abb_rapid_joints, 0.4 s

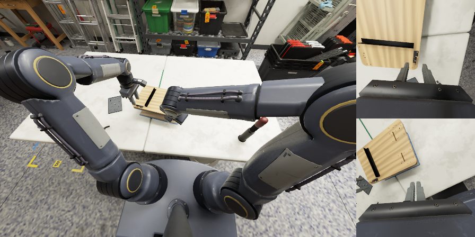R joints -46 25 9 112 -38 50 107, 344 61 207, 32 10 -94, -46 -85 -25, 4. L joints -2 25 -12 94 -18 59 81, 474 302 154, 1 1 -100, -98 18 0, 35. Torso joints 455. Base. Camera 41 8 694, 52 5 -85, 10 -100 0
T_ROB_R: MoveAbsJ [-46.0,25.0,9.3,112.3,-37.7,49.7,107.3], vmax, fine, tool0;
T_ROB_R: g_MoveTo 4.4;
T_ROB_L: MoveAbsJ [-2.5,24.8,-11.7,94.3,-18.3,59.3,80.7], vmax, fine, tool0;
T_ROB_L: g_MoveTo 34.9;
Set_torso [454.7];
Set_base [0.0,0.0,0.0];

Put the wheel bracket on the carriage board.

T_ROB_R: MoveAbsJ [-46.1,25.0,9.3,112.4,-37.7,49.6,107.4], vmax, fine, tool0;
T_ROB_R: g_MoveTo 7.2;
T_ROB_L: MoveAbsJ [-1.3,23.9,-11.1,94.6,-18.5,59.5,76.6], vmax, fine, tool0;
T_ROB_L: g_MoveTo 41.9;
